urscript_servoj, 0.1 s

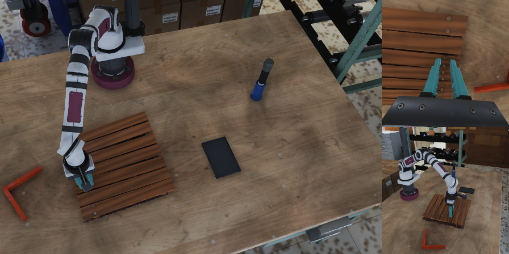R joints 22 54 67 -19 69 136, 480 -190 78, 0 1 -100, 5 -100 -1, 20. Camera 1003 -117 1210, -47 24 -85, 32 94 8
servoj([0.3784, 0.9501, 1.1630, -0.3292, 1.2106, 2.3722])
rq_move(190)

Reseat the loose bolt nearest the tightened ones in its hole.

servoj([0.3764, 0.9576, 1.1664, -0.3289, 1.1939, 2.3800])
